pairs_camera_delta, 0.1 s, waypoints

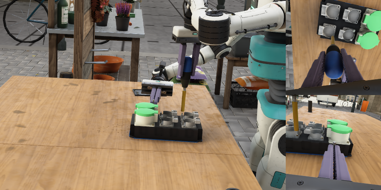R 42 33 1854, -13 44 -89, -99 -9 10, 3. L 157 -83 1720, -10 91 39, -95 3 -31, 36. Base. Camera 1363, 6 -96 -27

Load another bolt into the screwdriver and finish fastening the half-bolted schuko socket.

R: position x=+0 y=+1 z=+0 grip=-3 | L: position x=+0 y=-2 z=+0 rotation rx=-0.5 ry=+0.4 rz=-0.4 grip=-10 | base forward=+0 left=+0 turn_left=+0.0
